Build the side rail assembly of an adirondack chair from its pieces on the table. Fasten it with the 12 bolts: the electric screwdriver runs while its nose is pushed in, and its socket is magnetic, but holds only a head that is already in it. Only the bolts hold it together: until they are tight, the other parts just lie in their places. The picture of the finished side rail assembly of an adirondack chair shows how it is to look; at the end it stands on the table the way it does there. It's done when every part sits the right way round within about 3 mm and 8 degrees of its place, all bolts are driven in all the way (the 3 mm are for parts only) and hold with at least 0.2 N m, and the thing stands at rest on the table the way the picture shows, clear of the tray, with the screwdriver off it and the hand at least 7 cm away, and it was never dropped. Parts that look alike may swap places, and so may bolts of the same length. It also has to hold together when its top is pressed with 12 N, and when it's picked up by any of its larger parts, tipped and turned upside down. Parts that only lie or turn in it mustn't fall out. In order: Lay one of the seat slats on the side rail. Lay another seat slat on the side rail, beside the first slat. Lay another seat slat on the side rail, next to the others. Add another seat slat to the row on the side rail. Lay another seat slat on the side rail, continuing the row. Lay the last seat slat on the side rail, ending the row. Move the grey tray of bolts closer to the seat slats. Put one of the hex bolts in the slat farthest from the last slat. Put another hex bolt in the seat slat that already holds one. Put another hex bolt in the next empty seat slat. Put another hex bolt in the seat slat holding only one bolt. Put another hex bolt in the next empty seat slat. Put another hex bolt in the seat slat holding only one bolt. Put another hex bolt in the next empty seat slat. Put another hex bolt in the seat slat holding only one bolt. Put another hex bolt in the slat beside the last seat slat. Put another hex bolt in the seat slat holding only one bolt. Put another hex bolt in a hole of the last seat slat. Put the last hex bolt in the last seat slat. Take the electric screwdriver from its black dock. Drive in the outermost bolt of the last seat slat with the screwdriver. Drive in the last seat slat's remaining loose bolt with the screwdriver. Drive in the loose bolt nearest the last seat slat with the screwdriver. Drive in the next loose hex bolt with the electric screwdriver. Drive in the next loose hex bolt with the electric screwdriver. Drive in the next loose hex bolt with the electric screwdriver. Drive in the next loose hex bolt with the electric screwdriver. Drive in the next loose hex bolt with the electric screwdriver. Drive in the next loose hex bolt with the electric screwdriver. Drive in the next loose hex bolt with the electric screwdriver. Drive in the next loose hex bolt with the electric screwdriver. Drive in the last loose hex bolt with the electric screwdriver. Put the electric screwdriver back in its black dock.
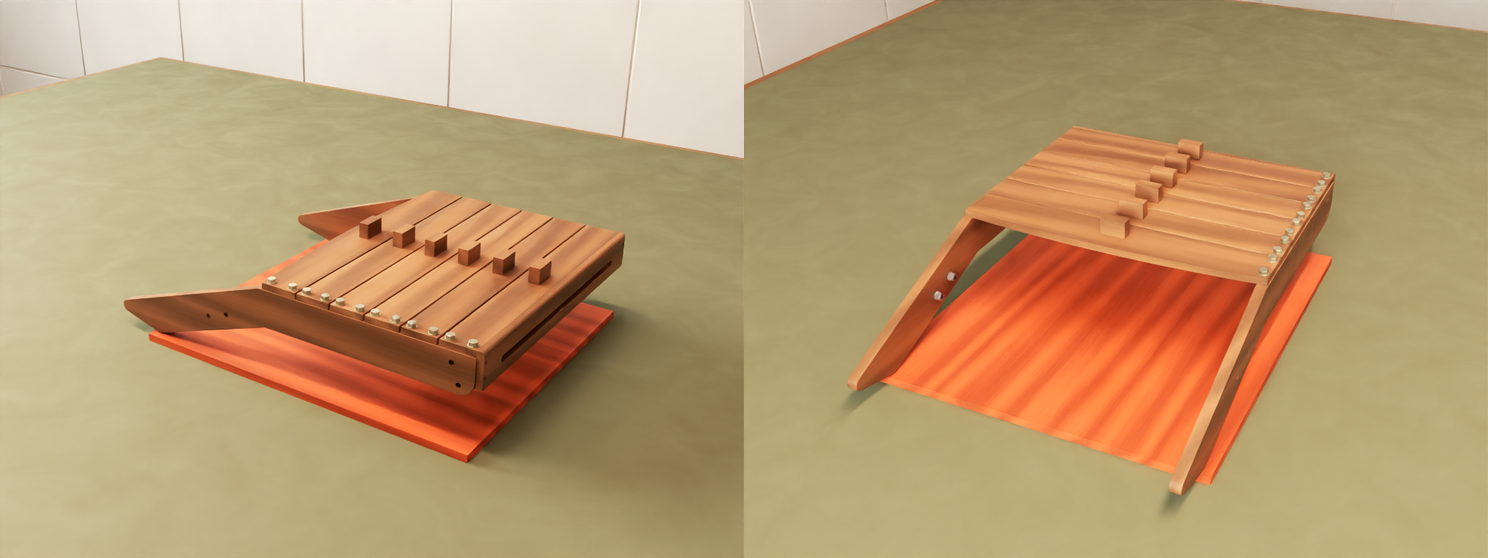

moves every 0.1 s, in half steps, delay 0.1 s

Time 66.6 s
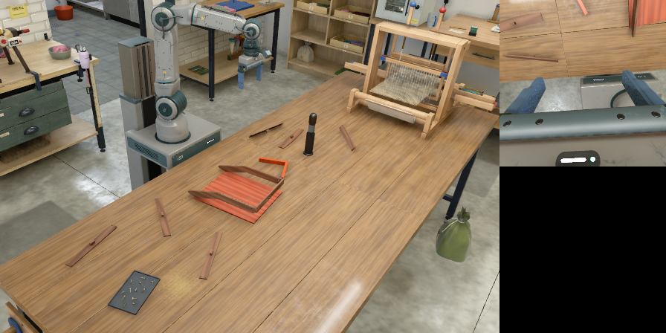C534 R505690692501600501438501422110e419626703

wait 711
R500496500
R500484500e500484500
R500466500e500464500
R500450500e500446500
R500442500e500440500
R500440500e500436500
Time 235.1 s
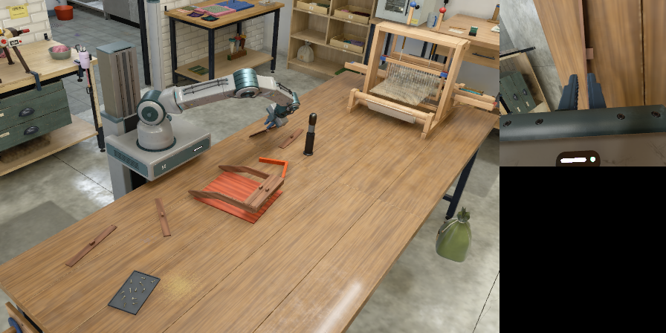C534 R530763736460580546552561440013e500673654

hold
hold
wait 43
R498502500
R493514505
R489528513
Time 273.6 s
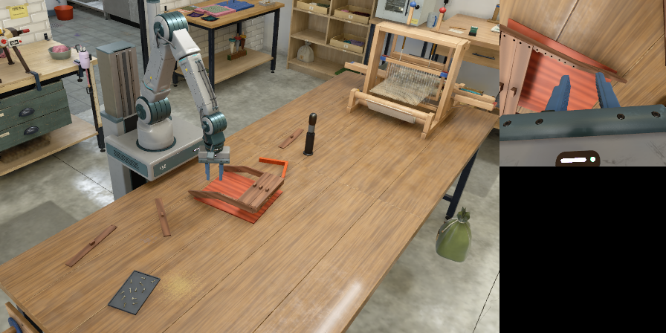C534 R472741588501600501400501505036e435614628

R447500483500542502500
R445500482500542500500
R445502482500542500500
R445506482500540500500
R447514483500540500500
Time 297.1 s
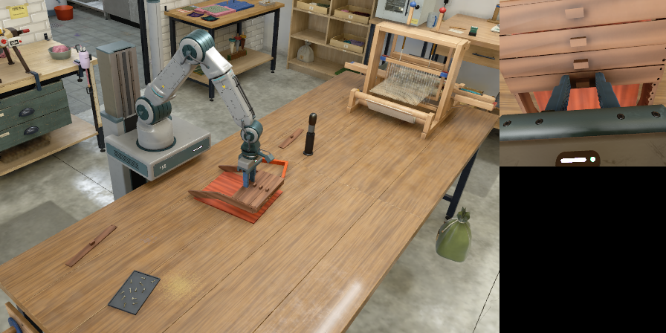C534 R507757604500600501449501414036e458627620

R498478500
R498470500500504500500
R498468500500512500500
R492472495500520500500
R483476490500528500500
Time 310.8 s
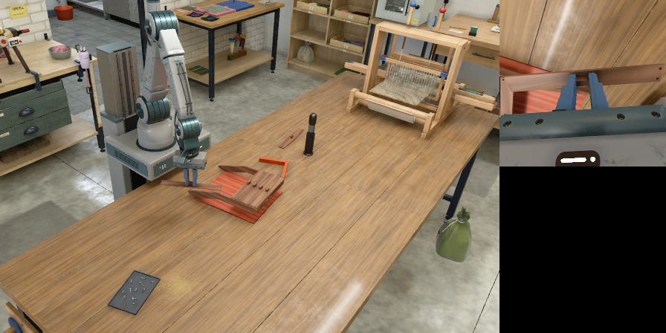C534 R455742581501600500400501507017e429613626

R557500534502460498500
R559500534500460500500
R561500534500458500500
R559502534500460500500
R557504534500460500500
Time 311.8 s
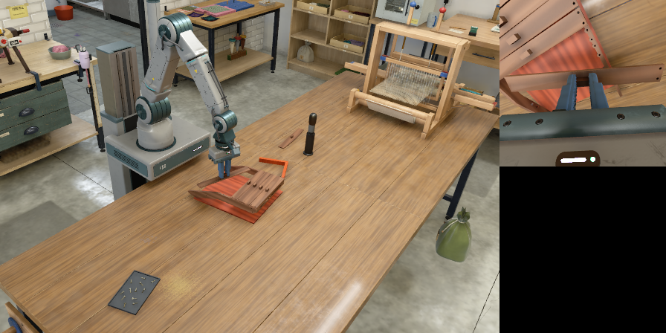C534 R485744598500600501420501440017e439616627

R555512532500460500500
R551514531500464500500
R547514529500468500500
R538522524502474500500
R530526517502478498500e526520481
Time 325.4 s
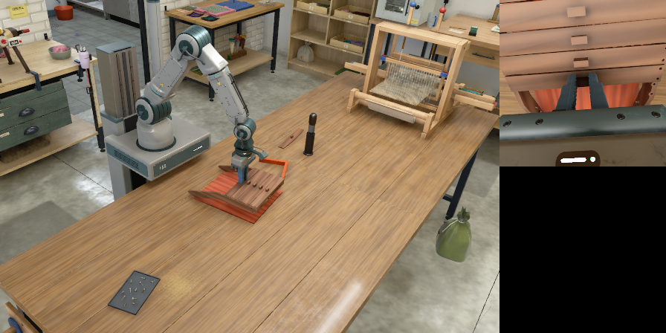C534 R501756608500600501450501414017e455625622

hold
hold
hold
R500492500
R500478500
R501466506
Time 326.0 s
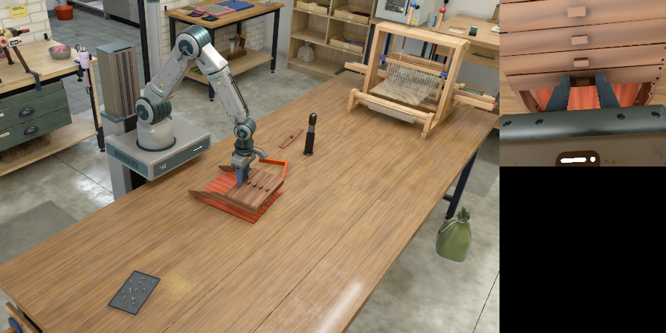C534 R501755608500600501450501414036e454624623

R503460512502500502500
R511468535502500504500
R518482560502500504500
R525498587502500504500
R530506600504500504500
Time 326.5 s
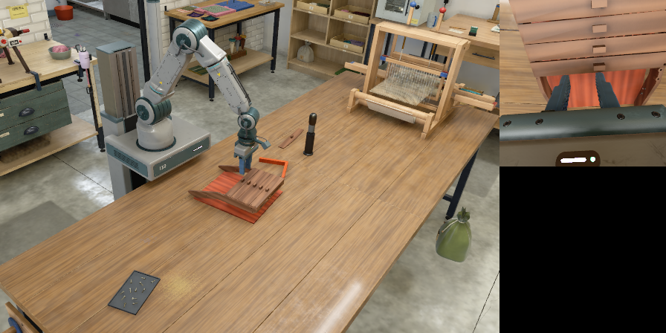C534 R504748619497600502449501414036e453621629

R532512604504500504500
R532514604504502504500
R530514603504502504500
R532514604504500504500
R532514604502500504500
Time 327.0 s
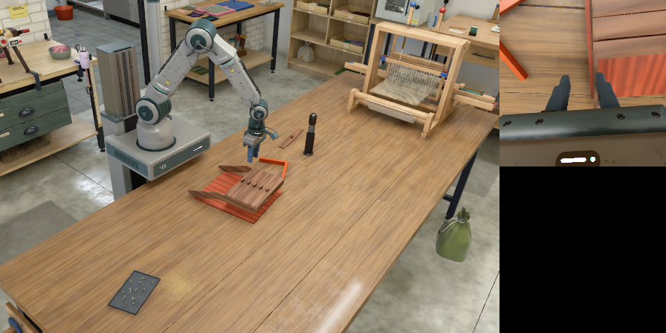C534 R512752645493600505449501414036e463624639

R534512606502500504500
R534512604504500504500
R536512604
R542512601504500504500
R546512599504500504500e545538537
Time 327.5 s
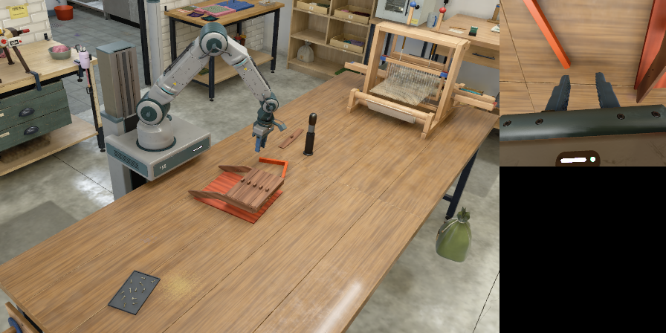C534 R520754669490599507449501414036e471629648

R553512592504500504500
R557512588504500504500
R561510589
R563512589504502504500
R564512587
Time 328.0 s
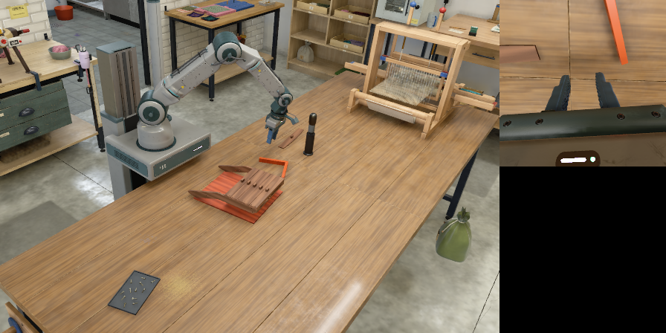C534 R536758695485598509448500414036e484643661

R564512587504500504500
R564512587
R564512587504500504500
R560512582
R556512578504502502500
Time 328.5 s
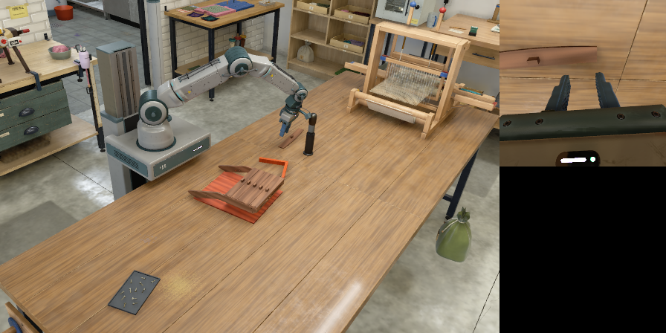C534 R552761716481597512448500414036e494663674

R549514569504502502500
R542518559
R530524541502500502500
R516530524
R507526509
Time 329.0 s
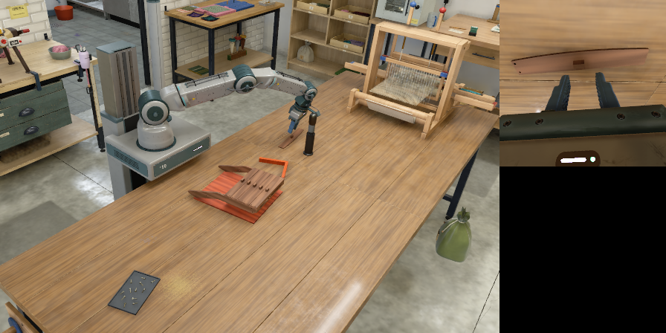C534 R560766729479597513448500415036e498684684

hold
hold
hold
hold
hold
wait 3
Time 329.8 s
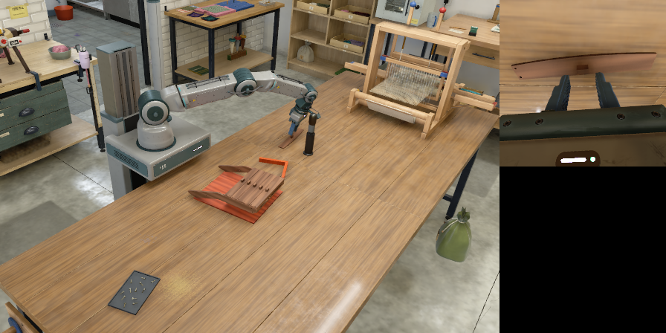C534 R561767730479597514448501415036e499685684

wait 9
R500502500
R500516500
R500528500
R500532498498500498500
R500524498
hold
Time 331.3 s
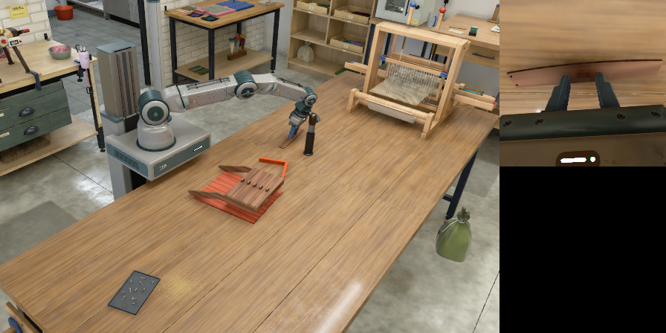C534 R561773729480597513448500415036e499688685

R500506500
R500500500500500500464
hold
hold
hold
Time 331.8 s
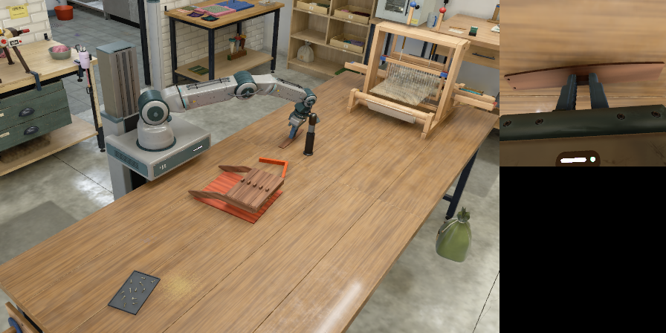C534 R561773729480597513448500415017e499689685

hold
R500498500
R500492500
R500486500
R500480500
R500482500
hold
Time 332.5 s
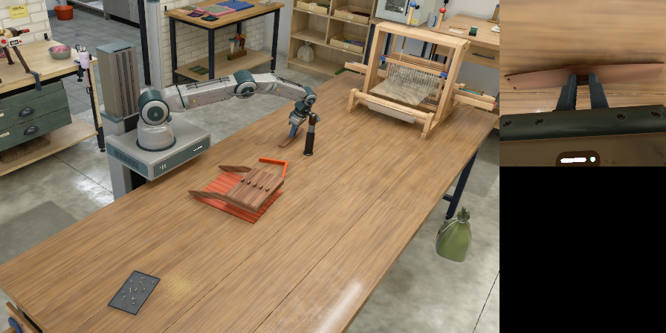C534 R561771730480597513448500415017e499687685

hold
hold
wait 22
R500496498
R500486500500506500500
R498470498500514500500
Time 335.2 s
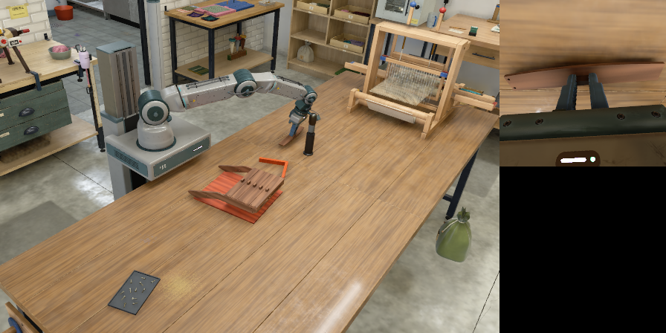C534 R561769730480597513447500415017e498686684

R493448491500522500500
R490426483502526500500
R485408472502528500500
R481400466500526500500
R478396462500524500500e468404459
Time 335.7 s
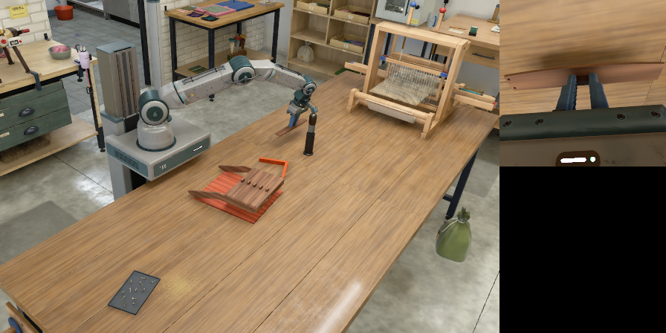C534 R558751725484597518430501429017e494665678

R478396462500522502500
R476398461500524502500
R475396465500524502500
R477396466500522500500
R480398462500522500500
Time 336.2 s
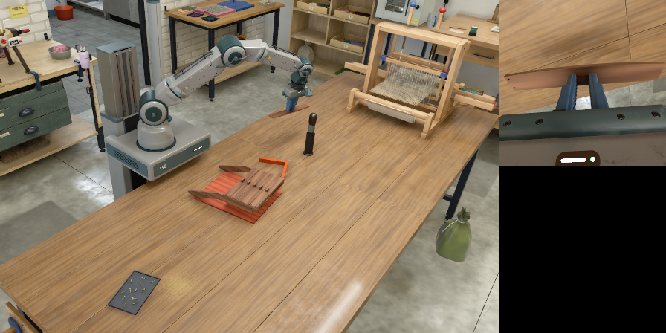C534 R552725716487597521417501445017e483644669

R478400460500526500500
R474404457500528502500
R471418453500532502500
R469440447500538502500
R469466447500540500500
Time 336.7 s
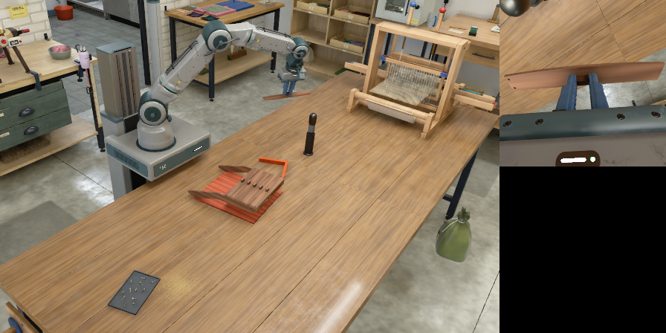C534 R547705706492597523406501465017e473632664

R471486447500540500500
R473496449498540500500
R473498449498540500500
R471498449500540500500
R471500447500540500500
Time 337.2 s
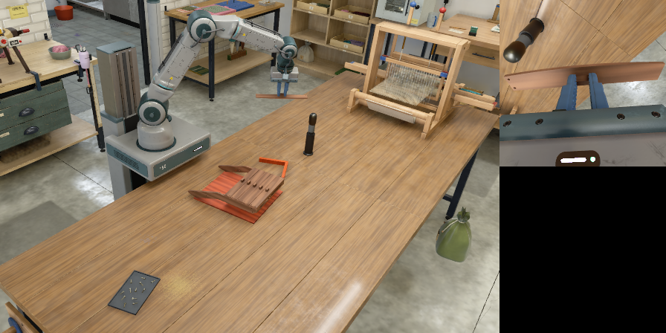C534 R539702693501597524400501500017e459621659

R471500449500540502500
R471498449500540502500
R471498449500540500500
R471498447500540500500
R471500447500540500500
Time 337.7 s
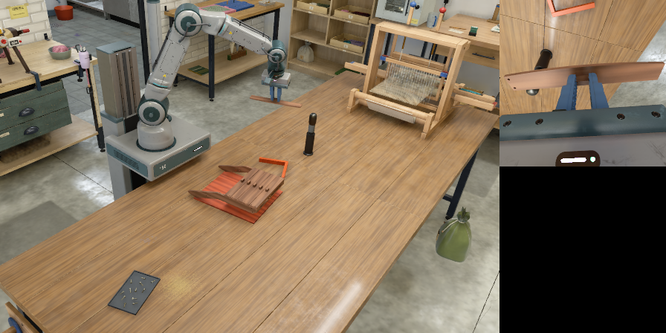C534 R531701678510597523408500538017e445614655

R471500445500540500500
R469500445498538500500
R469498447498540500500
R469498447500540500500
R471500447500540500500
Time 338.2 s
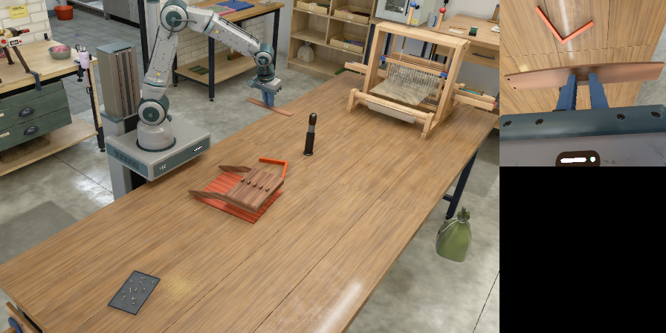C534 R525701666516597519424500565017e436611654

R469500447500540502500
R469500447500540502500
R469498447500540500500
R469500445500540500500
R469500445498540500500
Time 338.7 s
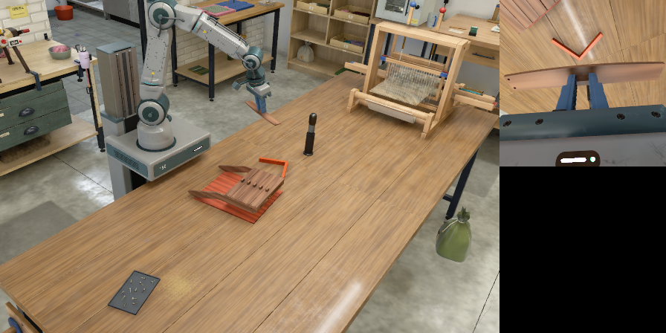C534 R517701653522597513451500587017e427609653

R469500445498540500500
R469504447500540500500
R469514447500540500500
R469530447500540502500
R469546447500540500500
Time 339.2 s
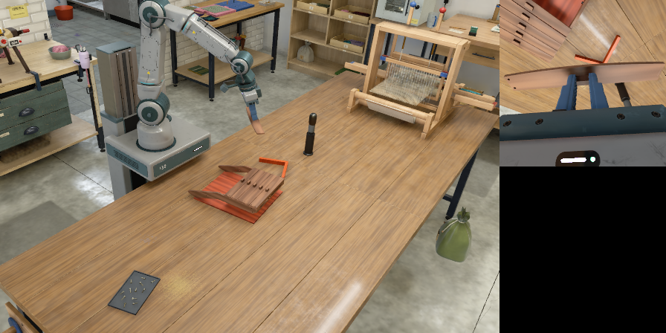C534 R510703639525597504484500599017e419608652

R467564444500540500500
R467580444498538500500
R469590447498538500500
R471594451500538500500
R471592451500538500500
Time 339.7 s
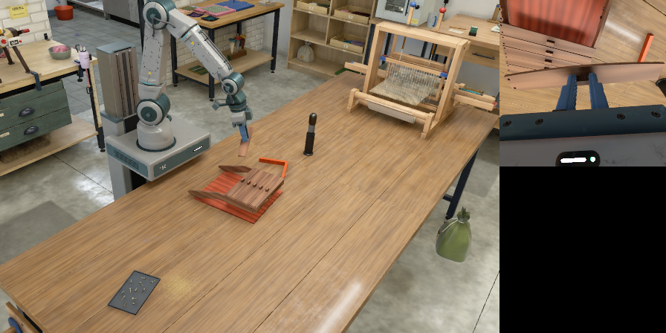C534 R502724625524597495522499598017e426609649

R471590451500536500500
R472584455500534500500e574518487
R476578461500528500500
R483568472498522500500
R488558479498516500500e554524481
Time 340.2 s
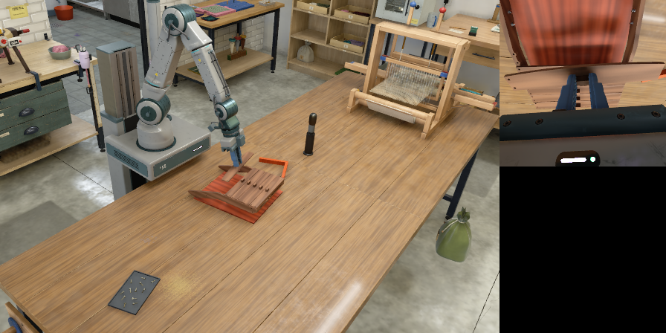C534 R496745614522597489547500588017e444614644

R493546487
R496534496500504500500
R498520498
R500506500500500500500
hold
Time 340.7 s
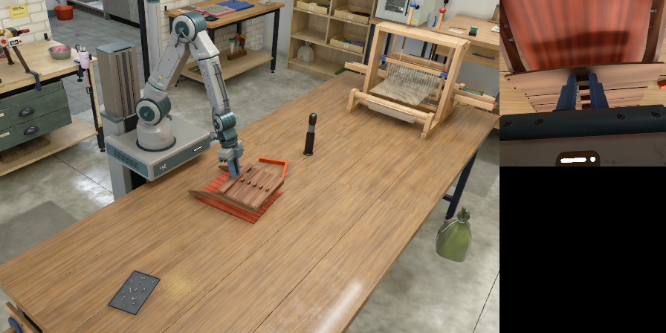C534 R495753612521597488551500586017e450617641

hold
hold
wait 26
R500502500e506502503
R500506500
R500510502500502500500
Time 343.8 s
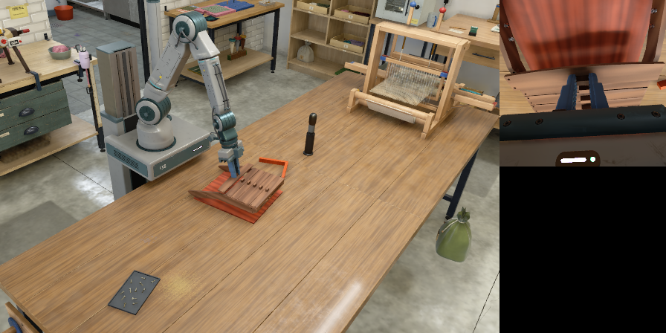C534 R495753612521597488551500586017e451617641

R498510500
R498510500
R500508500
R502506500
R502504498
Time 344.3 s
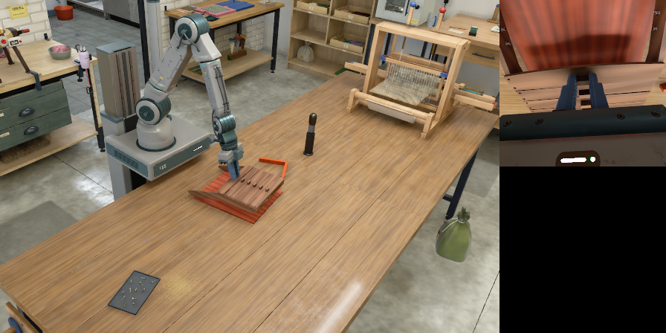C534 R495755613521597487552500586017e453618639

hold
R500502500
R500502500
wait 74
R500502500500500500519
hold
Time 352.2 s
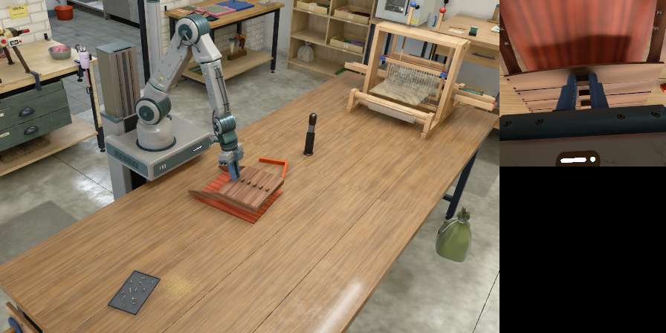C534 R495756612521597487551500586017e453619639

hold
hold
R500492500
R500480500
R498470498500496500500e479486528
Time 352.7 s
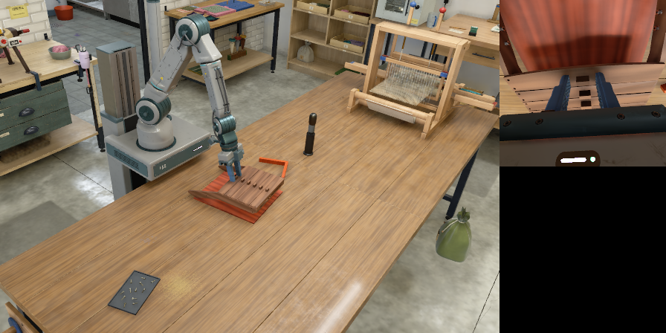C534 R495756612521597487552500586036e453619639

R496464496502488500500
R488468479502480502500
R473478453502474504500
R459494432502470504513
R450504415502466504500
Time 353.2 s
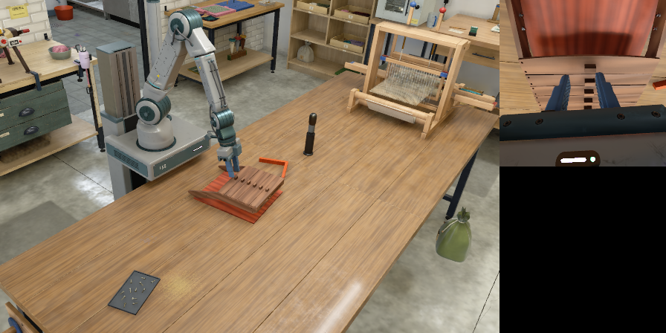C534 R491748606521597491538500592036e444615637

R445510408502464504523
R445512404501464506500
R445512404501464506512
R445510404501464506500
R443510406500464504513
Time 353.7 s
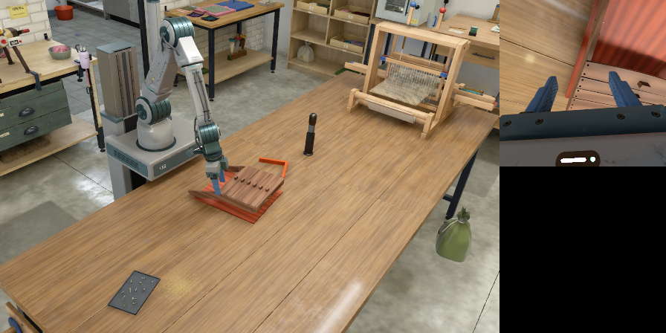C534 R479750585519598498511500599073e441618622

R443512406500464504500
R445512406500464504512
R445512404499464506500
R445512406497464506512
R445512406497464506500
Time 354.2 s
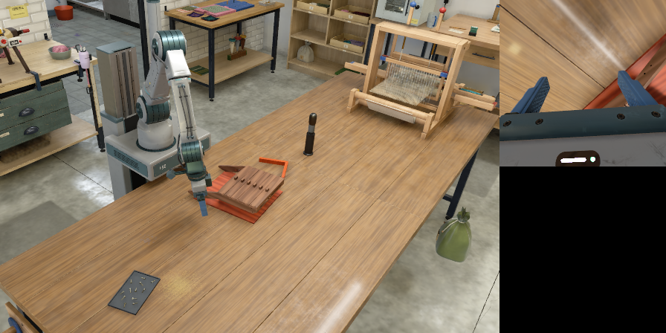C534 R465753561514599503479500598098e437624606

R445512406498464504500
R443510404498464504500
R443510404496464504500
R443510404495464506500
R445512404495466506500
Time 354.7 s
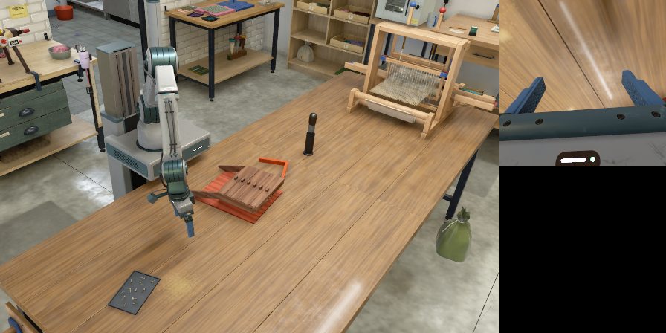C534 R451756537509599505450500586110e432633592

R443512404498466504500
R443512404496464504500
R443512404496464504500
R447512404496464504500
R445512402496466504500
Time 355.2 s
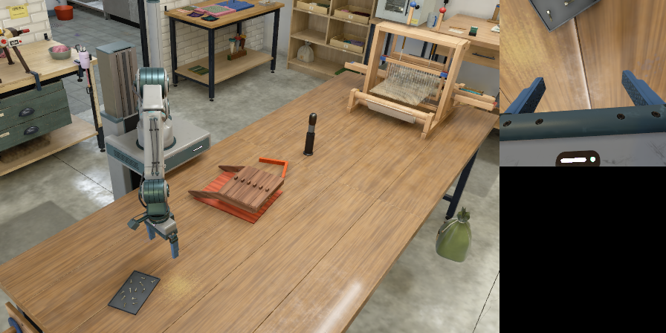C534 R437758513504600504425500566110e426646578

R447512404496466502500
R451512411494468501500
R456516421494470501500
R460520434496474502500
R473526451498482502500
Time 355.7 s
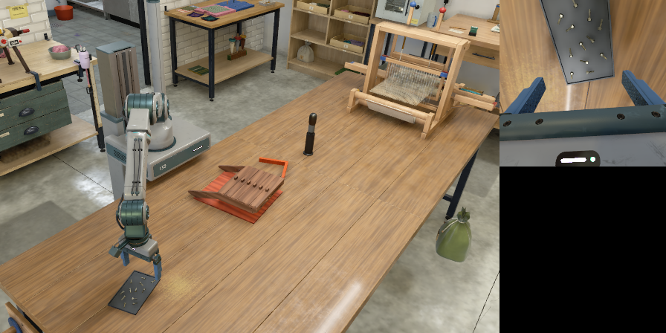C534 R424762489501600501409500542110e418664567

R485532470498490502500
R493528487
hold
hold
hold
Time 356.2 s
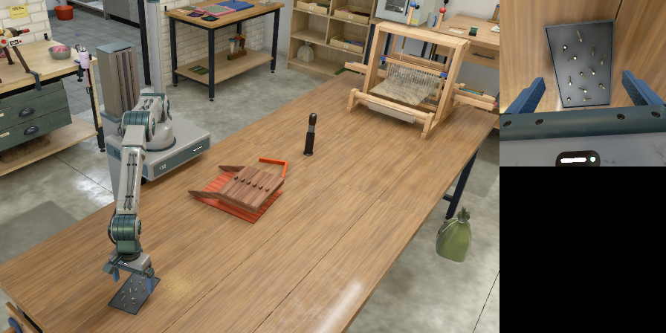C534 R420768482500600500406500534110e416674563

hold
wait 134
R500502500
R500512500500500498500
R502524502
R500530502
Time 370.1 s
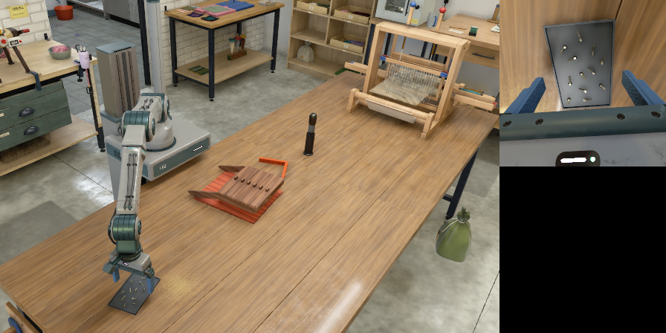C534 R420769482501600500406500534110e416676562

R502530502
R500524500
R500518500
R500510500
hold
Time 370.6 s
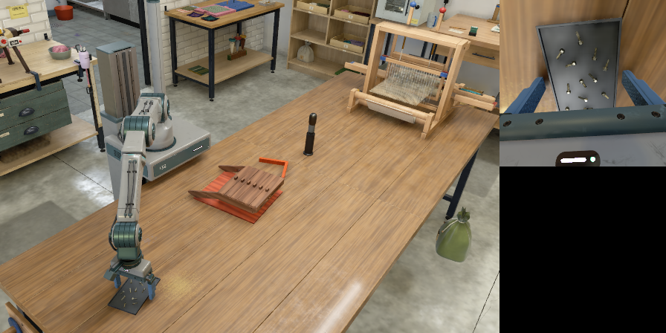C534 R420775483501600500406501534110e416679561

hold
R500498500498500500460
R500498500498500500460
R502498500500500500460
R502498500500500500490
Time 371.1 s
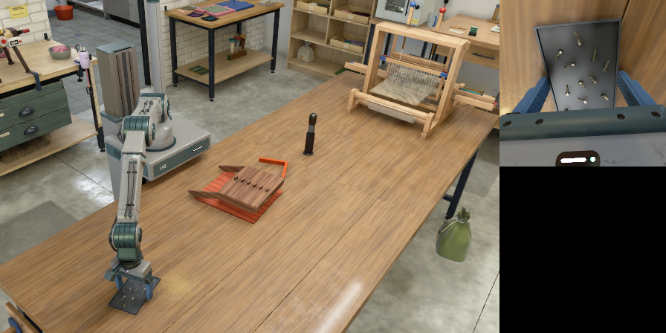C534 R420776483500600500406501534096e416678561

R502498500500500500490
R502494500500500500490
R502490500
R502486500
R500480500
R498474500
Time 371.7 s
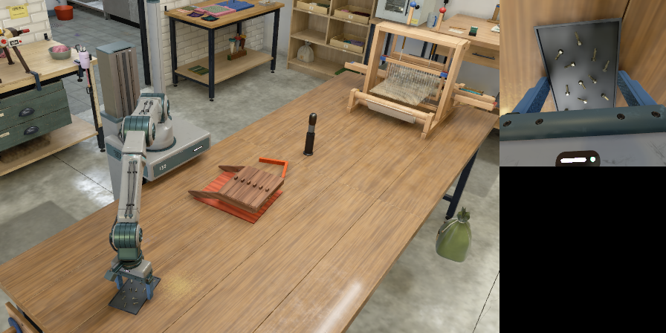C534 R420775483500600500406500534096e416678562

R498470500
R500476500
R500484500
hold
hold
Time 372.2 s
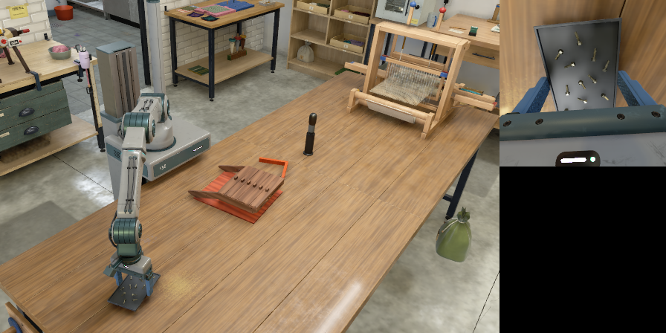C534 R420771483500600500406501534096e416676562

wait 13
R500492502500498500500
R500486502500492500500
R500480504500486500500
R497478510500482500500
R496484518500478498500
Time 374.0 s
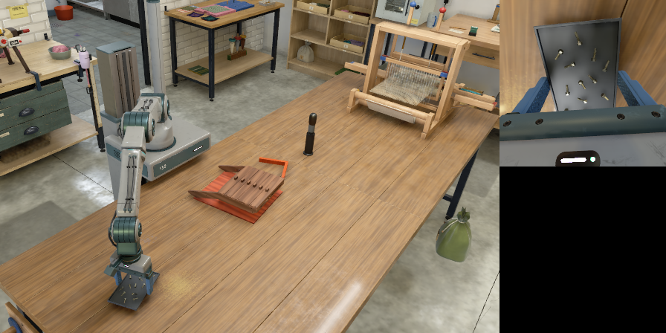C534 R420770483500600500404500528096e415674563

R493488525500476498500e481468510
R493488531500472500500
R488490537500470500500
R490492539500470500500
R490494541500470500500
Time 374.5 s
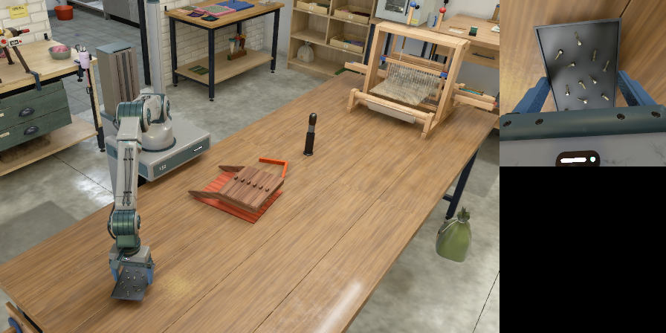C534 R418768489501600500400501507096e412667565

R490494539500470500500
R490492539500468500500
R490494539502470500500
R490494539502470500500
R490494539500470500500
